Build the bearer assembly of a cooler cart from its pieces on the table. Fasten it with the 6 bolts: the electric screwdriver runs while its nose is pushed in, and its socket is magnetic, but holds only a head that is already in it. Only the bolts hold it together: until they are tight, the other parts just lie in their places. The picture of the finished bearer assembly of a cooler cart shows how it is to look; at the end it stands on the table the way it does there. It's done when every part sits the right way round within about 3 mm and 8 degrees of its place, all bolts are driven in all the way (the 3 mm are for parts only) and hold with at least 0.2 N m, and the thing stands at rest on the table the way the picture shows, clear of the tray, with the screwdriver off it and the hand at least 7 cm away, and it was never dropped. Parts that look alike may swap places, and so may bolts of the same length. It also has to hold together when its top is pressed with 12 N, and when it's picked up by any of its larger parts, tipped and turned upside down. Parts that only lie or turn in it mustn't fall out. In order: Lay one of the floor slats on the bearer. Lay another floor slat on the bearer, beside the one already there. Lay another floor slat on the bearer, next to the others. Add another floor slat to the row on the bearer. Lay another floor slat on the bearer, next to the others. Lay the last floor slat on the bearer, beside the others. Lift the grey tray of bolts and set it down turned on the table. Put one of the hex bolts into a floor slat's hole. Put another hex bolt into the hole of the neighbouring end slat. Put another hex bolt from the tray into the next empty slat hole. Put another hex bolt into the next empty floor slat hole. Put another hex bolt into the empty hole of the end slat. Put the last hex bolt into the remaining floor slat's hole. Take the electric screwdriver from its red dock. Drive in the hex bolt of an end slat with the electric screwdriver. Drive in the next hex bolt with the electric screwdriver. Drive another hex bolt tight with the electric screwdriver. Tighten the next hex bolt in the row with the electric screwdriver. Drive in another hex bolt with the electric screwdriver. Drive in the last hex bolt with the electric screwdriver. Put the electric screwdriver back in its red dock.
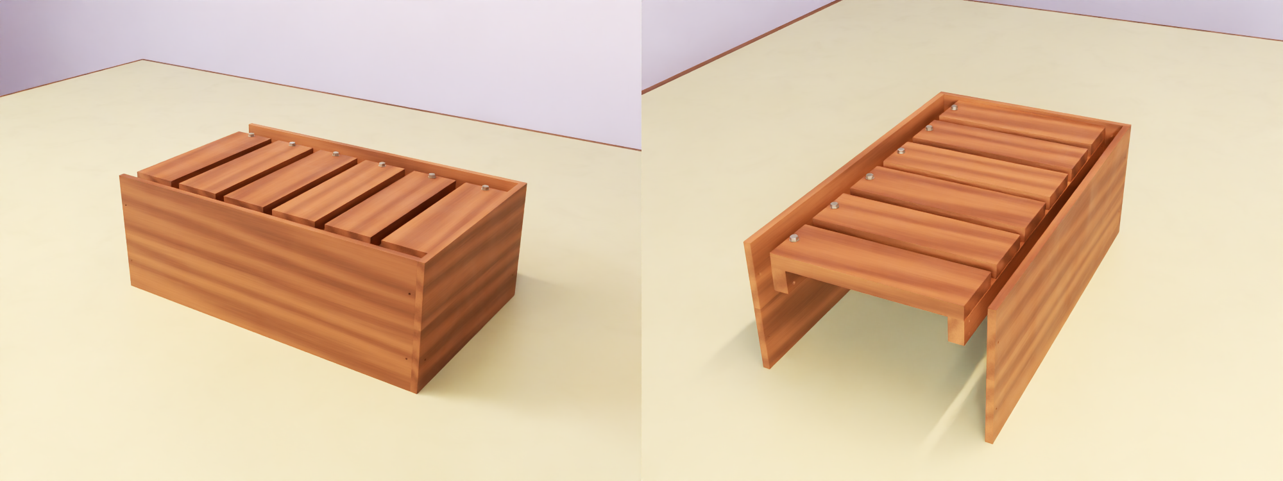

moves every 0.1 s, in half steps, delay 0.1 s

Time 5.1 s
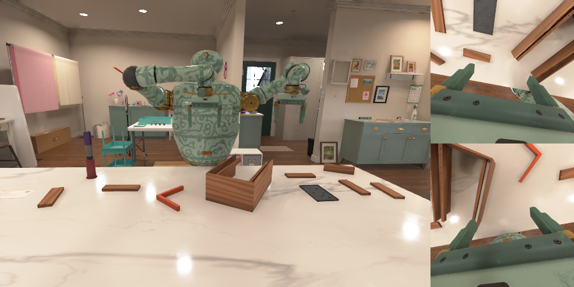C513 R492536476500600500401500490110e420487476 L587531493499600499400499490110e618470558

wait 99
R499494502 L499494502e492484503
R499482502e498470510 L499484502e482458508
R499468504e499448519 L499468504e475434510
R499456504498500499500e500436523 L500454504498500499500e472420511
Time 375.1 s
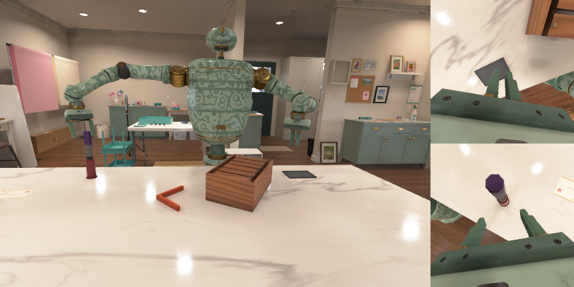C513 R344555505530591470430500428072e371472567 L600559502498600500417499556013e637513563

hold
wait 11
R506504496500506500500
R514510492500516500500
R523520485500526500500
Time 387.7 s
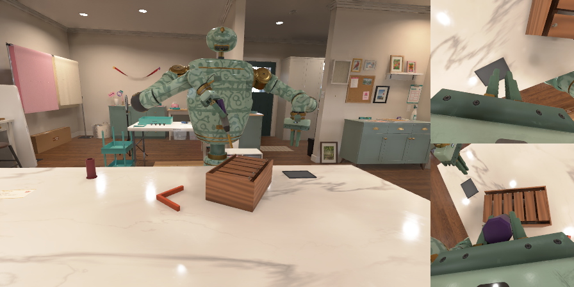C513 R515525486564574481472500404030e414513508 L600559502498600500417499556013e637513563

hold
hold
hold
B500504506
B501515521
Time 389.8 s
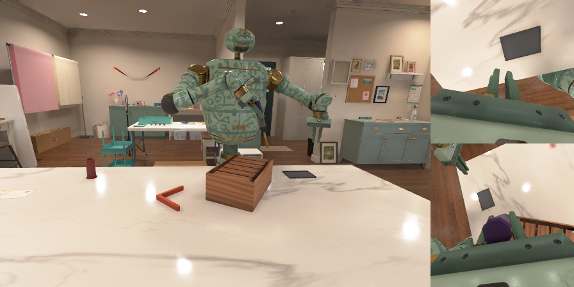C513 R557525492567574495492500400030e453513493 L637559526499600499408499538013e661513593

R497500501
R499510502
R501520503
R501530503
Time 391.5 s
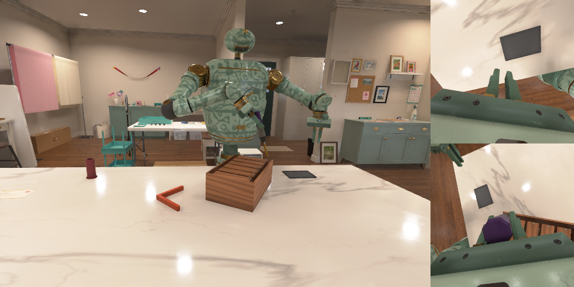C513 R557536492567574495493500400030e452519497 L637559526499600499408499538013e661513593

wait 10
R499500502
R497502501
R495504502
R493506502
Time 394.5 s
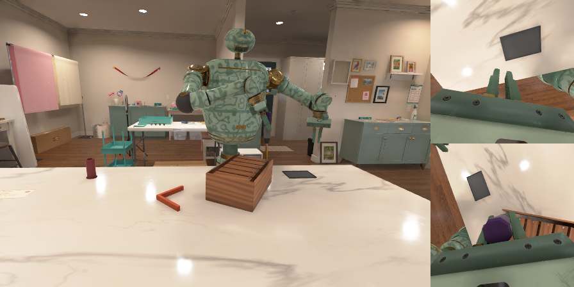C513 R567538491543590497493499400030e474509487 L637559526499600499408499538013e661513593

R504500500
hold
hold
hold
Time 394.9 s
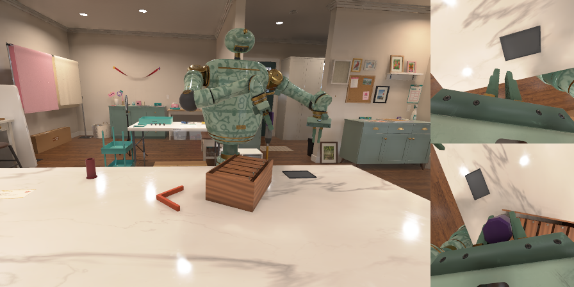C513 R567538491542591497493500400030e475509487 L637559526499600499408499538013e661513593

hold
hold
hold
R500502500
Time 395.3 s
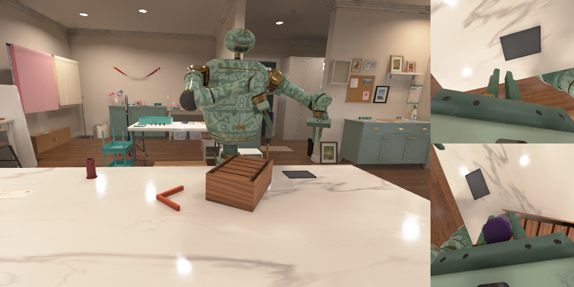C513 R567538491542591497493500400030e475508487 L637559526499600499408499538013e661513593

R500504500
R500506500
R500508500
R500508500
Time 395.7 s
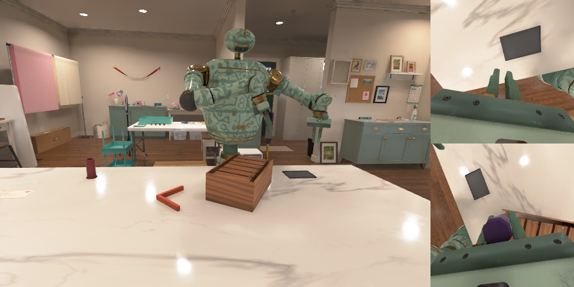C513 R567539491542591497493500400030e475509487 L637559526499600499408499538013e661513593

hold
R501506498
hold
R500506500
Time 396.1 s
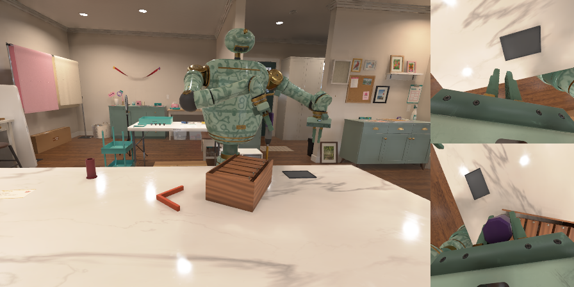C513 R567539491542591497493500400030e475509487 L637559526499600499408499538013e661513593

hold
R502508501
hold
hold
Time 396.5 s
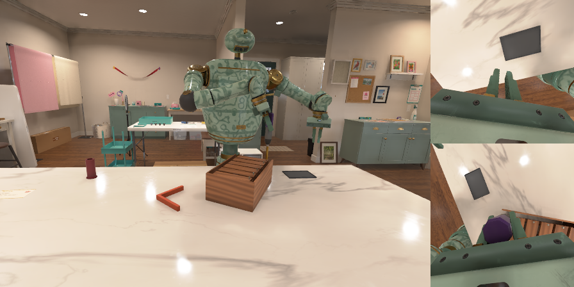C513 R567540491542591497493499400030e475509487 L637559526499600499408499538013e661513593

R501506498
hold
hold
hold
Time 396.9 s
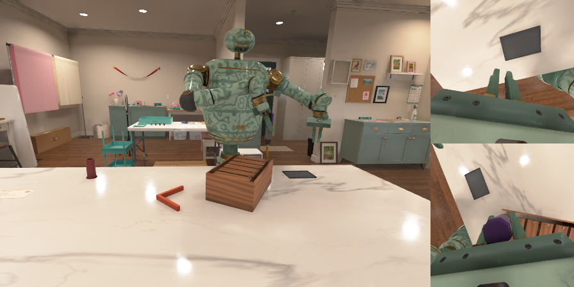C513 R567540491542591497493500400030e475509487 L637559526499600499408499538013e661513593

hold
R500508500
hold
hold
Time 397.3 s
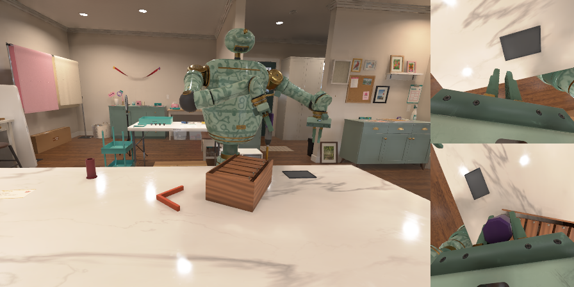C513 R567540491542591497493500400030e475509487 L637559526499600499408499538013e661513593

hold
hold
hold
hold
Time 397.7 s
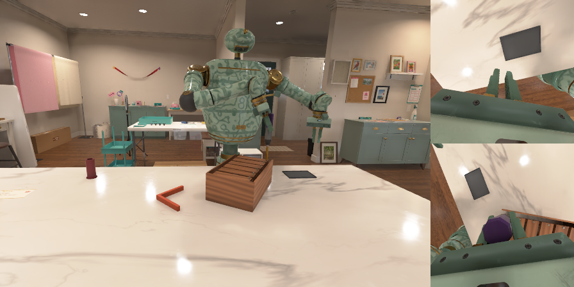C513 R567540491542591497493500400030e475510487 L637559526499600499408499538013e661513593

R502508501
hold
hold
R501506498
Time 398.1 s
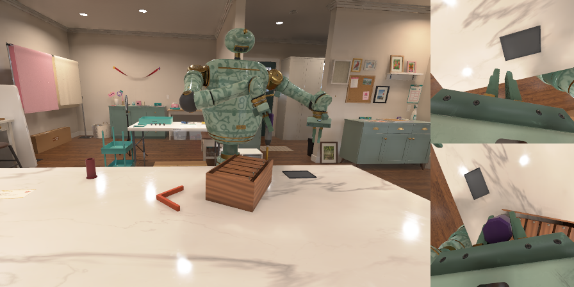C513 R567540491542591497493499400030e475510488 L637559526499600499408499538013e661513593

hold
R501508498
hold
hold
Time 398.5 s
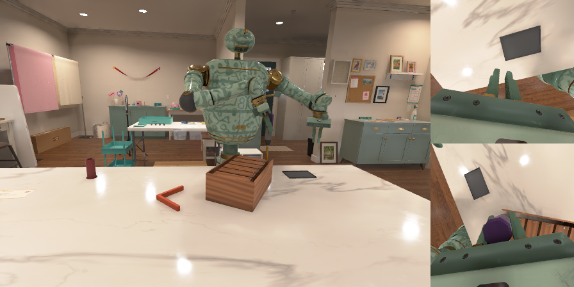C513 R567540491542591497493500400030e475510488 L637559526499600499408499538013e661513593

hold
hold
R500508500
hold
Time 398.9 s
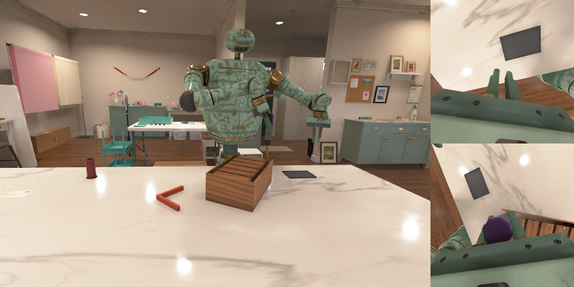C513 R567541491542591497493500400030e475510488 L637559526499600499408499538013e661513593

hold
hold
R503508499
hold
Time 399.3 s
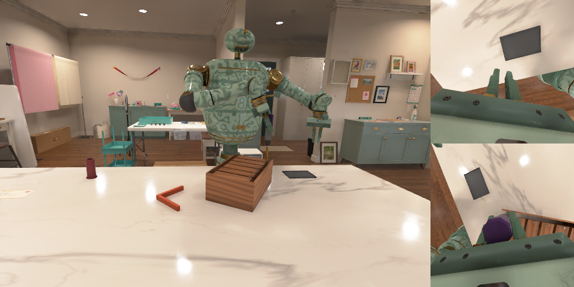C513 R567541491542591497493500400030e475510488 L637559526499600499408499538013e661513593

Re502514507
R500508500
hold
hold
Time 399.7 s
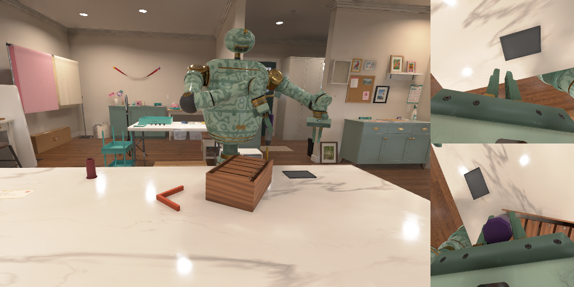C513 R567541491542591497493499400030e475511488 L637559526499600499408499538013e661513593

hold
hold
hold
R501508498500502500500
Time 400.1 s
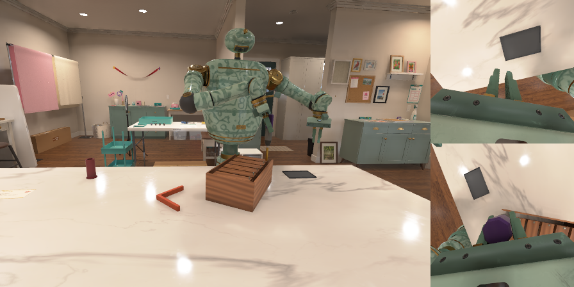C513 R567541491542591497494500400030e475511488 L637559526499600499408499538013e661513593

R501506498
hold
hold
hold
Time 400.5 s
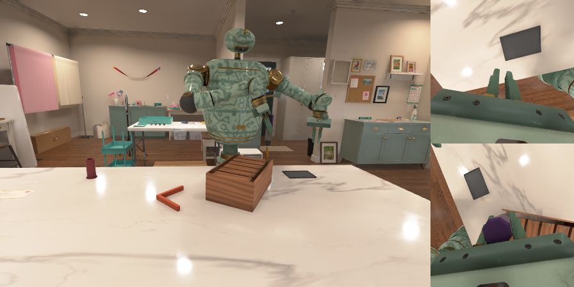C513 R567541491542591497493500400030e475511488 L637559526499600499408499538013e661513593

R502502501
R500498500
R493498502498500493500
R482500502498500484500
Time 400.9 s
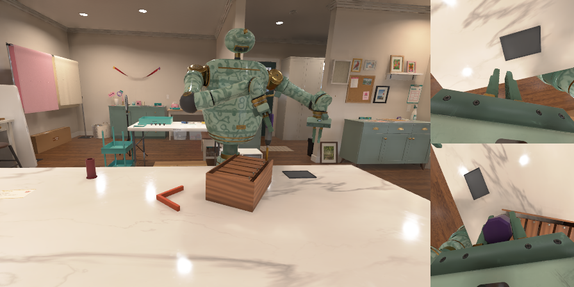C513 R567540491543590496493499400030e474511488 L637559526499600499408499538013e661513593

R474502501499500480500
R474502501499500480500
R473504503498500482500
R473504503498500482500
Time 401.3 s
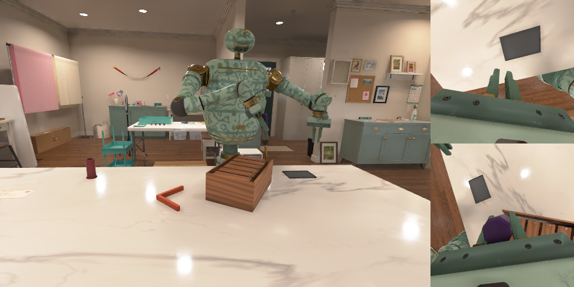C513 R561540492557582495493499400030e462518493 L637559526499600499408499538013e661513593

R473506503498500482500
R473508503498500482500
R474508501500500483500
R474508501499500485500
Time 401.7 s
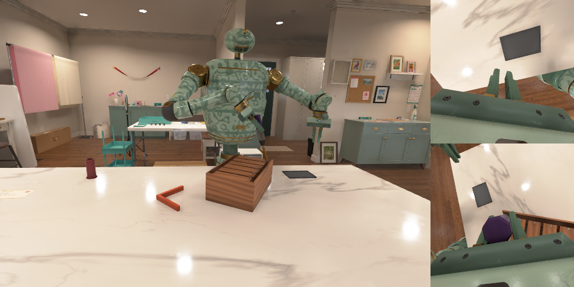C513 R556541492571570494493499400030e449523501 L637559526499600499408499538013e661513593

R482504502499500491500
R491498501501500498500
R498494499
R500492500
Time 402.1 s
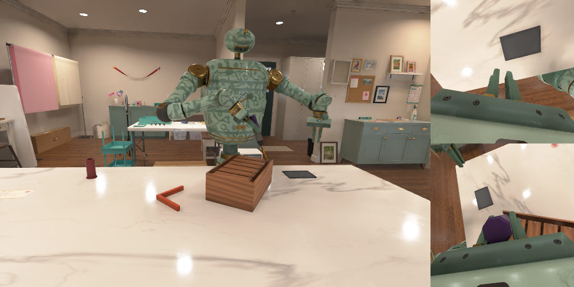C513 R554541492572569494493500400030e445523504 L637559526499600499408499538013e661513593

R498486499
R498482495500500500500
R496482481499500502500
R495488468500500504500
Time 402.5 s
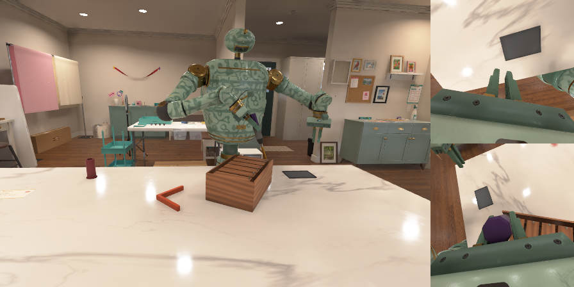C513 R554538490572569495493499400030e446521502 L637559526499600499408499538013e661513593

R492490458500500506500
R491492458500500506500
R490494464500500504500
R493496474500502504500
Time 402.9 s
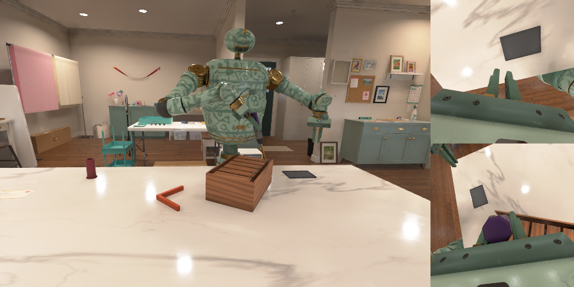C513 R552537482569573495493500400030e446517498 L637559526499600499408499538013e661513593

R497496486
R499496497
hold
hold
hold
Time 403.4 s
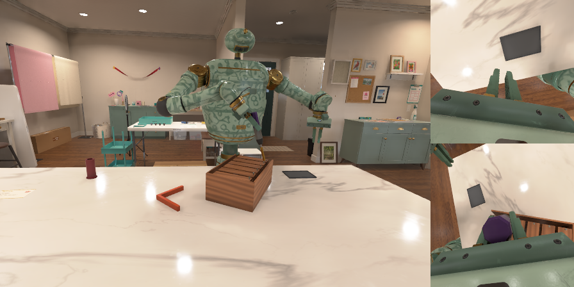C513 R552537480568573494492500400030e447516498 L637559526499600499408499538013e661513593

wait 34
R496500500
R493502502499498497500
R491504501
R491502501499500497500
